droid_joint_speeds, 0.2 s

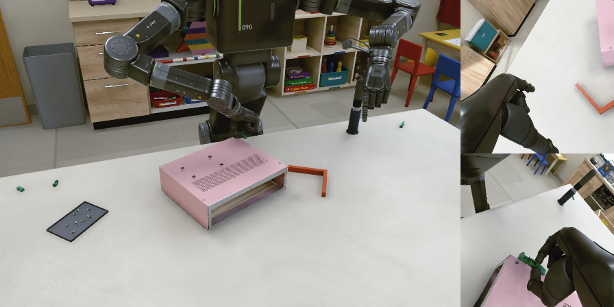R joints 62 53 -99 118 94 -45 -59, 251 -112 114, -2 4 -100, -35 94 4, 0, tips 18 35 106, 19 55 108, 6 44 64, -10 42 58, -21 41 52. L joints 70 64 -77 117 68 -54 21, 442 211 253, -1 0 -100, -82 58 1, 72, tips 15 12 123, 15 -105 124, 7 -44 74, -10 -40 66, -21 -39 60. Torso joints 391. Base. Camera 1395 -541 792, -81 27 -52, 32 95 0

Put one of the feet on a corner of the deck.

[-0.09, -0.04, -0.02, -0.09, -0.04, 0.06, -0.07, 1.00, 0.000, 0.000, 0.000, 0.000, 0.000, 0.000, 0.000, 0.000, 0.000, 0.000, 0.000, 0.000, 0.000, 0.000, 0.000, 0.00, 0.00, 0.00, 0.00, 0.00, 0.00, 0.00, 0.25, 0.000, 0.000, 0.000, 0.000, 0.000, 0.000, 0.000, 0.000, 0.000, 0.000, 0.000, 0.000, 0.000, 0.000, 0.000, 0.000, 0.000, 0.000, 0.00]
